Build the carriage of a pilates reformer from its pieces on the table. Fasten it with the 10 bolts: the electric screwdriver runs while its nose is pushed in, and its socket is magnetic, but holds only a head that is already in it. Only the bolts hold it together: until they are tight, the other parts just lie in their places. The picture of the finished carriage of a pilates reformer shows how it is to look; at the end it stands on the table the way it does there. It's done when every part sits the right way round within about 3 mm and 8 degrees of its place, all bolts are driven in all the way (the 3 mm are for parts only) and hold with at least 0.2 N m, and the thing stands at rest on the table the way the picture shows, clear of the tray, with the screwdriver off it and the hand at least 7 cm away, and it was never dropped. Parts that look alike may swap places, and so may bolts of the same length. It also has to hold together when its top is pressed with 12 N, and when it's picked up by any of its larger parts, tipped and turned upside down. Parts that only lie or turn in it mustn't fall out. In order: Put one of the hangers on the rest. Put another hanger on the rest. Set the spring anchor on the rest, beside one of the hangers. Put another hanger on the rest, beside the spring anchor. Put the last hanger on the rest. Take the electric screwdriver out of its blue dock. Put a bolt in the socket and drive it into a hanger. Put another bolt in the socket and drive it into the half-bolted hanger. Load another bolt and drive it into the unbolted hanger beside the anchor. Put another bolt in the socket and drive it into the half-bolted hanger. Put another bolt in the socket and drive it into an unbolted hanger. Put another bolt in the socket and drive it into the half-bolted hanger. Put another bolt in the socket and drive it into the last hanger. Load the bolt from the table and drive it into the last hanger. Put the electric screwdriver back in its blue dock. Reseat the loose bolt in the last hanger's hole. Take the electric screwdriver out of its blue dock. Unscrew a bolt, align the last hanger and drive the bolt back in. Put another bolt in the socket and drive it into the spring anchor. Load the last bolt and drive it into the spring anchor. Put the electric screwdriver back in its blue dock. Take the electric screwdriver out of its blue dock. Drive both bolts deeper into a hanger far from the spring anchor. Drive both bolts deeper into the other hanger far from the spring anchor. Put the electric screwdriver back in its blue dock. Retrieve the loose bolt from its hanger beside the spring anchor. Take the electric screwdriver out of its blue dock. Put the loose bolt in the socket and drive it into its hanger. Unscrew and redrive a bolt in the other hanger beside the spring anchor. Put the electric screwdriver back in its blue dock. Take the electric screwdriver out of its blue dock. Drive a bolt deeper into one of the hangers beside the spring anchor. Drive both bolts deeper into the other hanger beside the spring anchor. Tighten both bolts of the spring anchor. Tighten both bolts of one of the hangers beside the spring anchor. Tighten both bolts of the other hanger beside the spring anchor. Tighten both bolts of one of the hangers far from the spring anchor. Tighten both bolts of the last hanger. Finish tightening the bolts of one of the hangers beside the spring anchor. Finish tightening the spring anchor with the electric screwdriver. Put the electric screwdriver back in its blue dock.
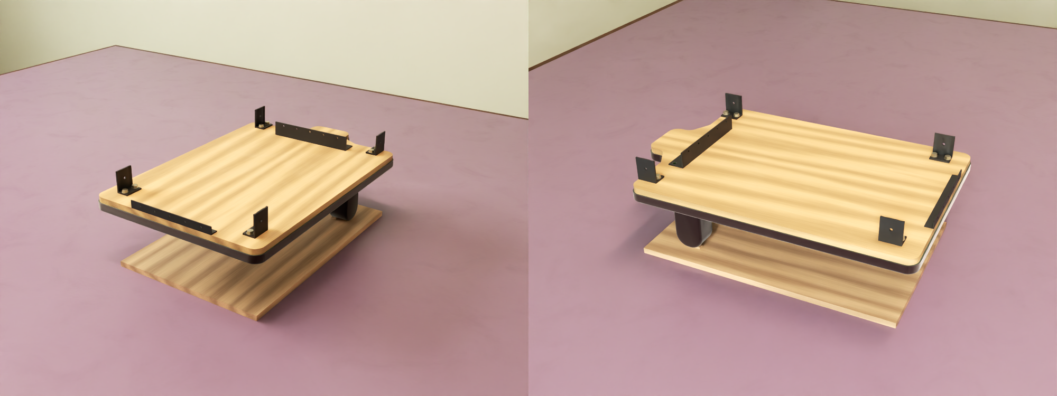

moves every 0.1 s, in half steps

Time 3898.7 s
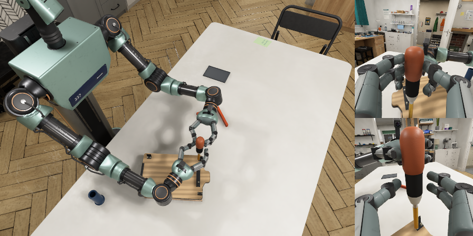C556 R512720359562497579579501438044t500469645i512530647m488530647e406714351 L514707362470500405405498530027t500522644i512478646m488478646e462718456

R496490501500506500500 L498490501499508498500
R495492504500508500500 L500490503499508498500
R497492502500508500500 L498492501500508500500
L498494501
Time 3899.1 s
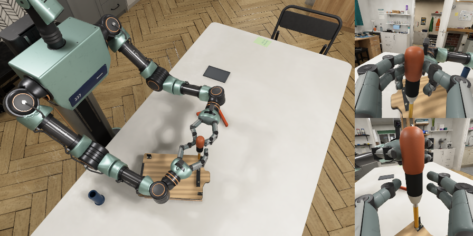C556 R512719359566497575575502434044t500469645i512530647m488530647e404717353 L514706362464500407407498535027t500522644i512478646m488478646e465715455

hold
hold
hold
hold
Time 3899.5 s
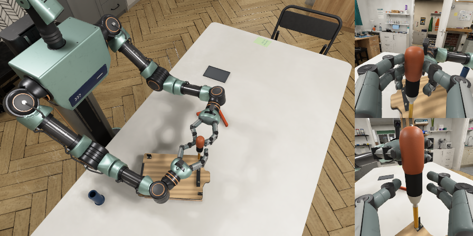C556 R512719359566497575575502434044t500469645i512530647m488530647e403717353 L514706362464500407407498536027t500522644i512478646m488478646e466715455

hold
hold
hold
hold
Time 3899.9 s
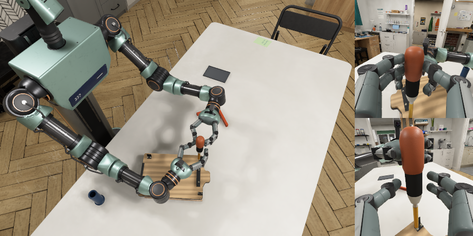C556 R512719359566497575575502434044t500469645i512530647m488530647e403717353 L514706362464500407407498536027t500522644i512478646m488478646e466715455

hold
hold
hold
hold
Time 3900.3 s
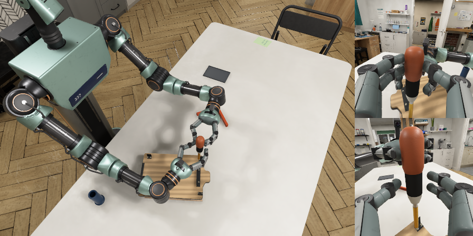C556 R512719359566497575575502434044t500469645i512530647m488530647e403717353 L514706362464500407407498536027t500522644i512478646m488478646e466715455

hold
hold
hold
hold
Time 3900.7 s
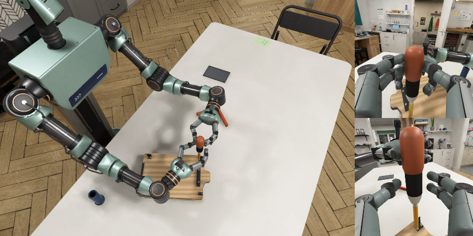C556 R512719359566497575575502434044t500469645i512530647m488530647e403717353 L514706362464500407407498536027t500522644i512478646m488478646e466715455

hold
hold
hold
hold
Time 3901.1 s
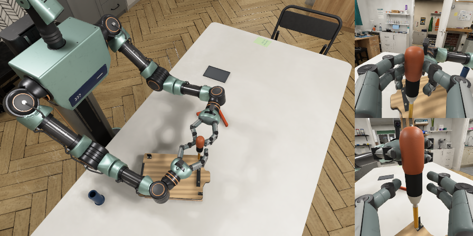C556 R512719359566497575575502434044t500469645i512530647m488530647e403717353 L514706362464500407407498536027t500522644i512478646m488478646e466715455

hold
hold
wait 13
Lt500468483
hold
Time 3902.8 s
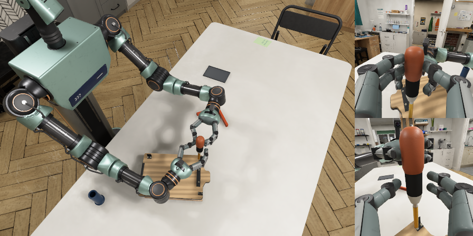C556 R512719359566497575575502434044t500469645i512530647m488530647e403717353 L514706362464500407407498536027t500522644i512478646m488478646e466715455

hold
Lt500469484m500525490
Li500524491
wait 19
R496496501497500500500
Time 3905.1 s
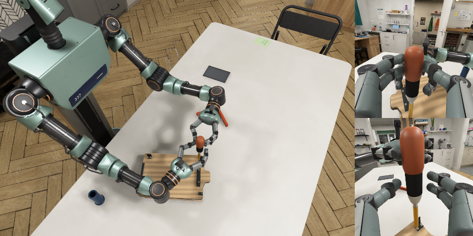C556 R512719359566497575575502434044t500469645i512530647m488530647e403717353 L514706362464500407407498536027t500522644i512478646m488478646e466715455

R498496501 L501496502
R506496501496502501500 L510496500
R513496500t500505500i500494500m500495500 L516498501
R517498500 L516500501
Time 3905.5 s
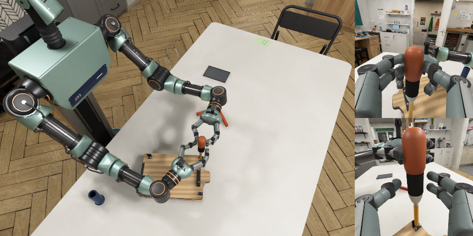C556 R514719359567499575575500433042t500470645i512529647m488529647e404716353 L516706362464500407407498536027t500522644i512478646m488478646e467713454

R513500500t500505500i500494500m500495500 L511500502
Rt500505500i500494500m500495500
Rt500505500i500494500m500495500
R496496501t500505500i500494500m500495500 L496494501
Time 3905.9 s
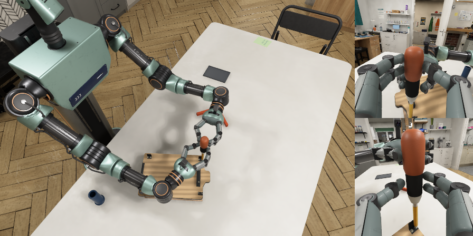C556 R516719359567499575575500433029t500477645i512523647m488523647e406715352 L518707362464500407407498536027t500522644i512478646m488478646e469712454

Rt500505500i500499499m500495500
Rt500501500i500497499m500499500
Rt500513495i500488496m500490497
Rt500525488i500477492m500480492
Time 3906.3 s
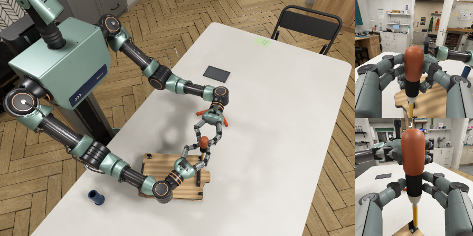C556 R516719359567499575575500433024t500480645i512521647m488521647e406715352 L518707362464500407407498536027t500522644i512478646m488478646e469712454

Rt500533482i500471487m500473488
hold
Li500525490
Ri500472488
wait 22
Rm500474488
hold
hold
hold
hold
hold
hold
hold
hold
hold
hold
hold
hold
Lm500524491
hold
hold
Lm500525490
hold
hold
hold
hold
hold
hold
hold
R500498503 L500496503
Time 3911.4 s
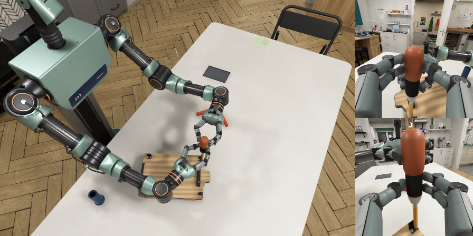C556 R516719359567499575575500433023t500481644i512520647m488520646e406715352 L518707362464500407407498536027t500522644i512478646m488478646e469712454

L502498503
R500498503
R500500503 L498498501
L497500500
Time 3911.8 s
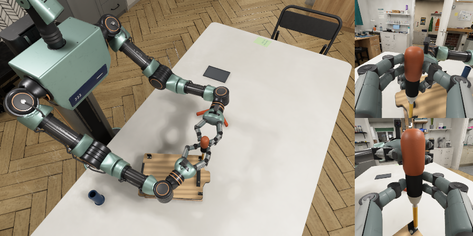C556 R517719359567499575575500433023t500481644i512520647m488520646e407714352 L519707362464500407407498536027t500522644i512478646m488478646e469711454

R496502501 L496502501
R496502501 L496502501
R497502502 L496502501
R497502502 L498502501
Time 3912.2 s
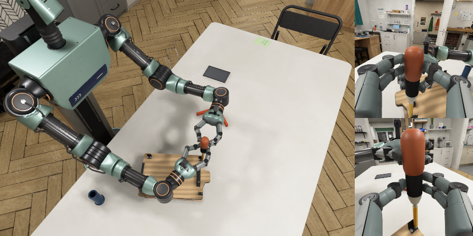C556 R516720359567499575575500433023t500481644i512520647m488520646e407714352 L519708362464500407407498536027t500522644i512478646m488478646e469711454

hold
R496500501t500531484 L497500502
R496502501 L496500501
R496506501 L496504501
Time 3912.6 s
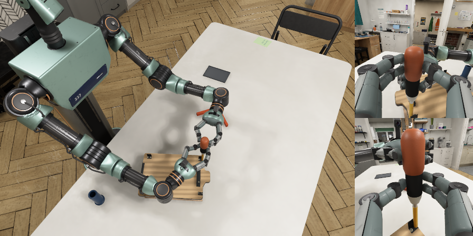C556 R516721359567499575575500433023t500481644i512520647m488520646e407714352 L519709362464500407407498536027t500522644i512478646m488478646e469712454

R497510500 L496508501
R498512501 L498512501
R498512501 L500512500
hold
